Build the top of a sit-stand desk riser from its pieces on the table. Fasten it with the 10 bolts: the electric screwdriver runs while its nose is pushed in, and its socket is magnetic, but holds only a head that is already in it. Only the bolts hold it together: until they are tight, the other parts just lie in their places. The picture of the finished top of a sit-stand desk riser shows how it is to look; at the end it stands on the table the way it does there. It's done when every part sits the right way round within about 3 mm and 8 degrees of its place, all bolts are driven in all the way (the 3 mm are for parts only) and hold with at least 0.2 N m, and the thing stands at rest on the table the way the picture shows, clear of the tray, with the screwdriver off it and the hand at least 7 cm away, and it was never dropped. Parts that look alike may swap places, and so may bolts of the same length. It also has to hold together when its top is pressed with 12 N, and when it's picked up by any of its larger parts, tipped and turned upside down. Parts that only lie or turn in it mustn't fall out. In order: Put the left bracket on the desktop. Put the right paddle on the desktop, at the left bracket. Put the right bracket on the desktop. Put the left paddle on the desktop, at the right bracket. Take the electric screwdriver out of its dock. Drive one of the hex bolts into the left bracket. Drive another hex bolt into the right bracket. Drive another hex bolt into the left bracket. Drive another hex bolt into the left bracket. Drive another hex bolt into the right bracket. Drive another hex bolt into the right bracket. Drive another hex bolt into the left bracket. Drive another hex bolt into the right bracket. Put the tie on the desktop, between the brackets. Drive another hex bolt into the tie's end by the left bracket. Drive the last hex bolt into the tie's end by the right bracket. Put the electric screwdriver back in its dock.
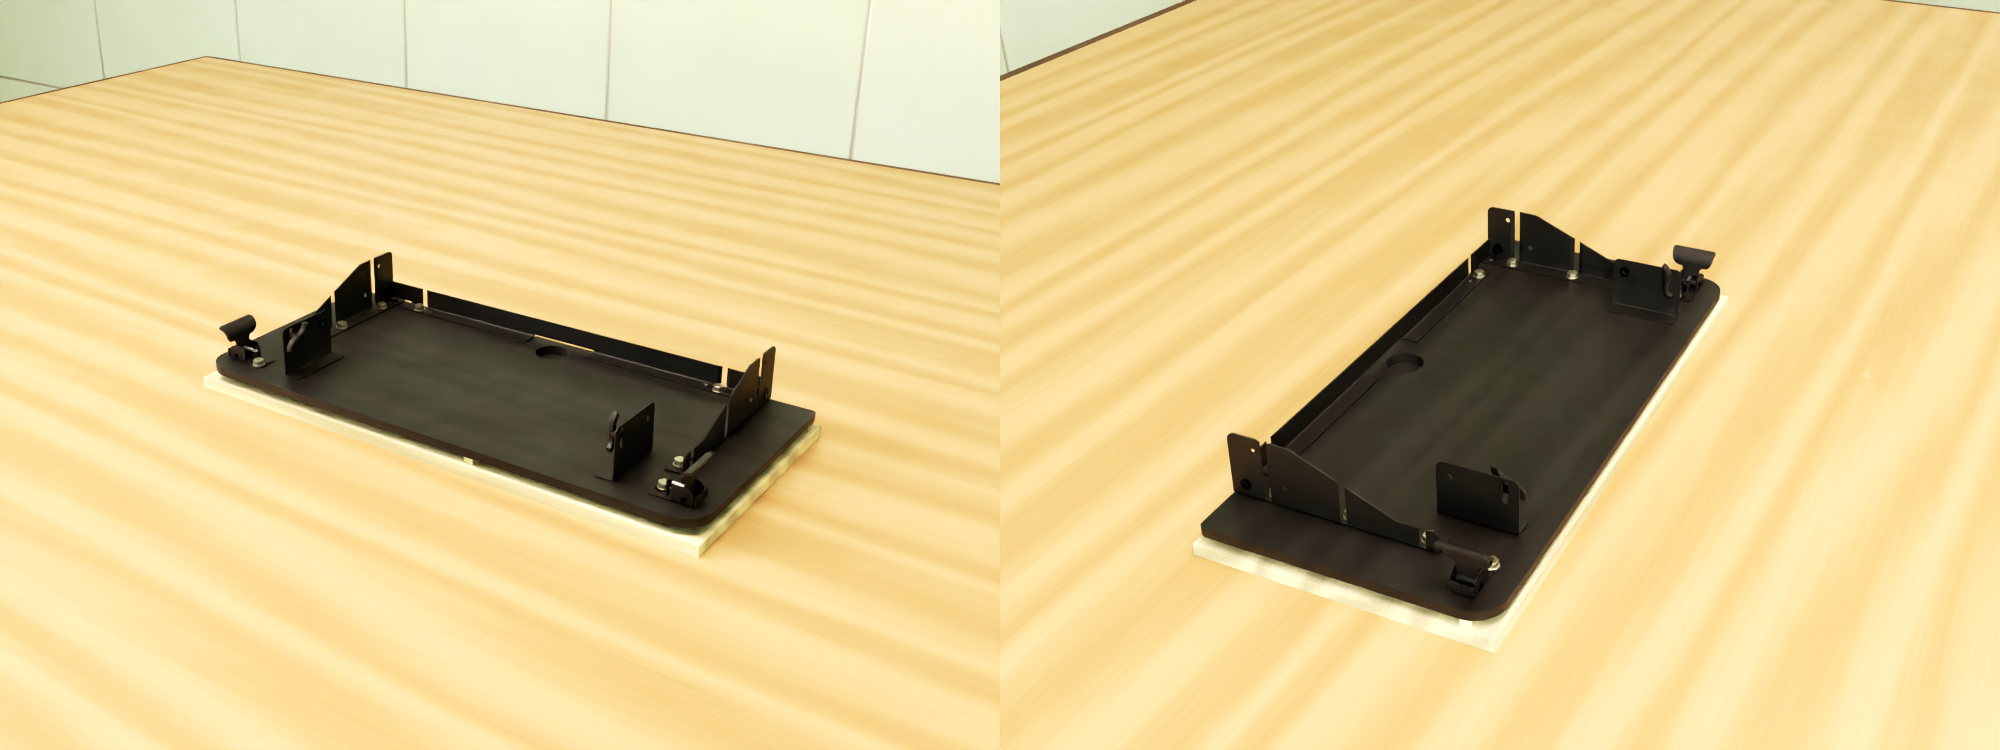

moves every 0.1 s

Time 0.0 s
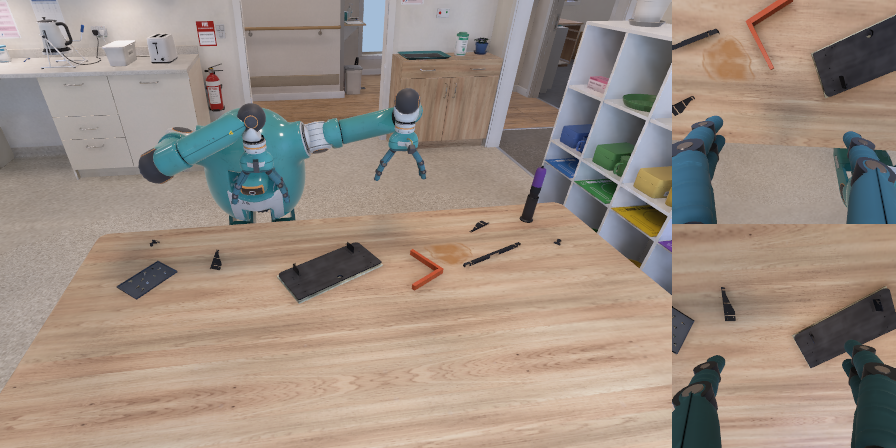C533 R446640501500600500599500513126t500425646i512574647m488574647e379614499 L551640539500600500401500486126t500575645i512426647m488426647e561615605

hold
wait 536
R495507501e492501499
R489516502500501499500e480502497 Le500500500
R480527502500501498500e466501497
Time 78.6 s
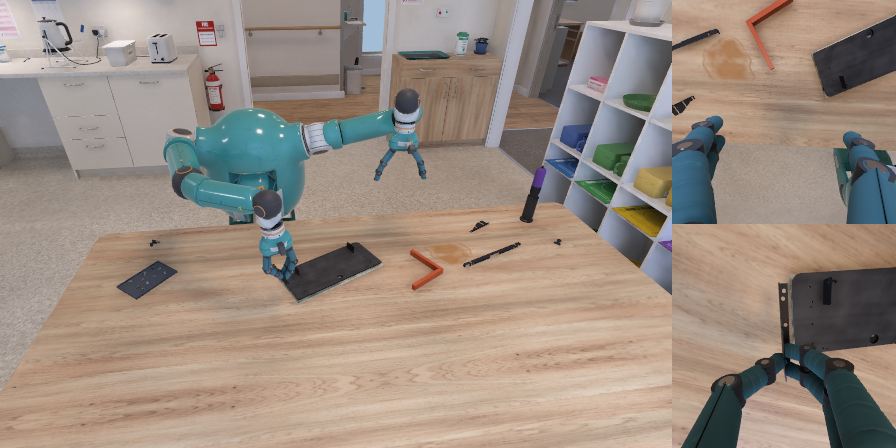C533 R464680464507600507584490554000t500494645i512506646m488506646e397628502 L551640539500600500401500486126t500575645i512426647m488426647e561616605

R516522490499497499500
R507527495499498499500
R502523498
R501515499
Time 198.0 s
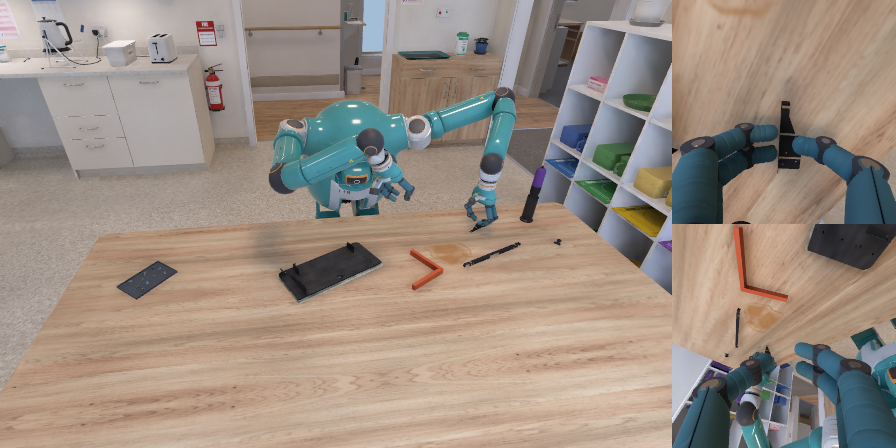C533 R548644512545584531424518562024t500479645i512520647m488520647e462632517 L630697558500600500442500582013t500517630i512486631m488486631e652604620

Lt500493496i500507497m500507497
Lt500492495i500508496m500507496
Lt500500502i500498501m500497501
hold
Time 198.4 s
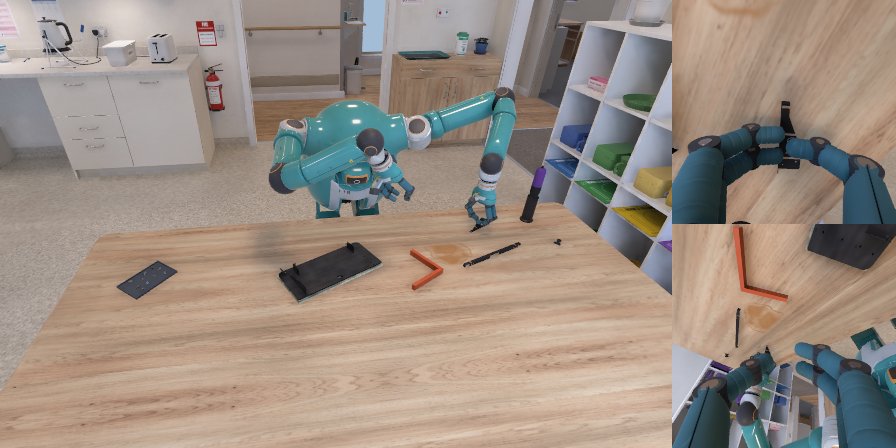C533 R548644512545584531424518562024t500479645i512520647m488520647e462632517 L630697558500600500442500582002t500511626i512492628m488492628e652604620

Li500494503
hold
hold
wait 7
L500501499
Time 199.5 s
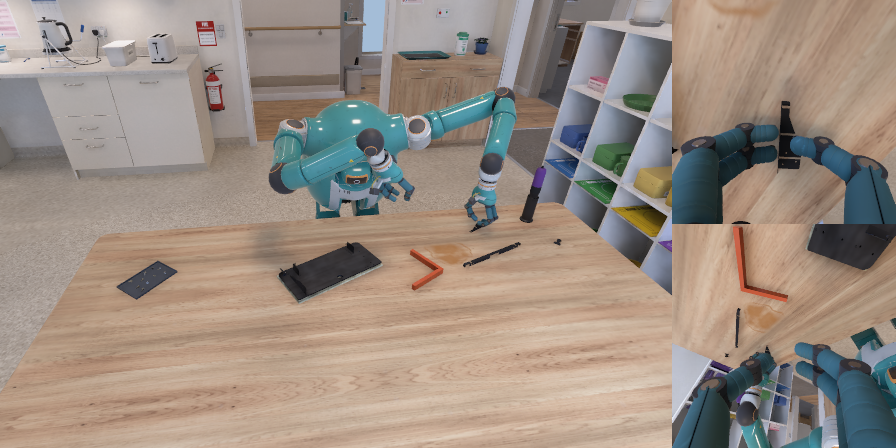C533 R548644512545584531424518562024t500479645i512520647m488520647e462632517 L630697558500600500442500582011t500515630i512487631m488486630e652604620

L501503499
L501505499
L501506499
L500506498
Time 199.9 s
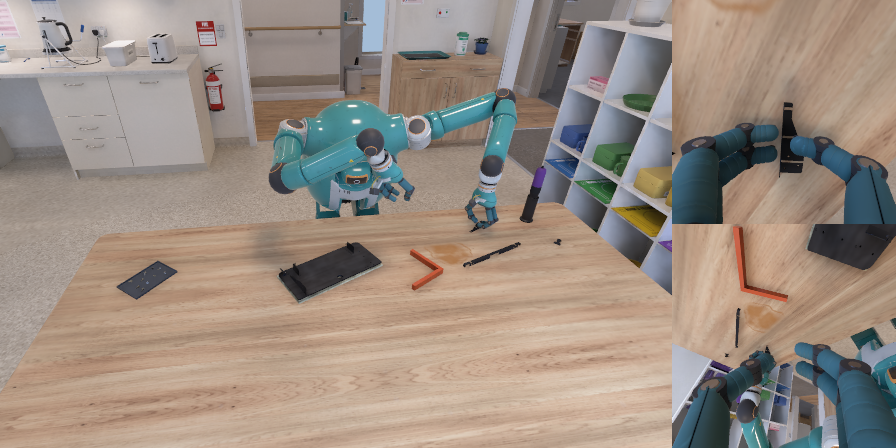C533 R548644512545584531424518562024t500479645i512520647m488520647e462632517 L631699557500600500442500582011t500515630i512487631m488486630e653605619

L500506499500501500500
L500505499
L500505499
L500506500
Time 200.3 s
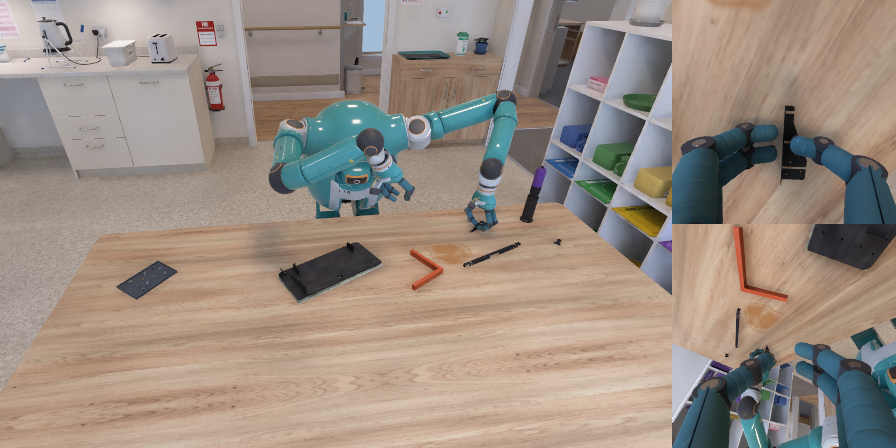C533 R548644512545584531424518562024t500479645i512520647m488520647e462632517 L630701557500600500443500582011t500515630i512487631m488486630e653606618

L500506500
L500506500
L500506500
L500505500
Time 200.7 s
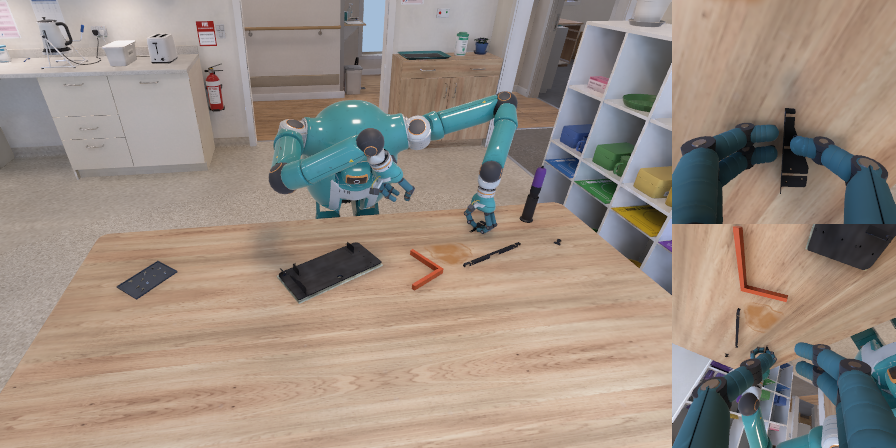C533 R548644512545584531424518562024t500479645i512520647m488520647e462632517 L630704557500600500443500582011t500515630i512487631m488486630e653607616

L500505500
L500504500
L500500500
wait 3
Lt500500501
hold
hold
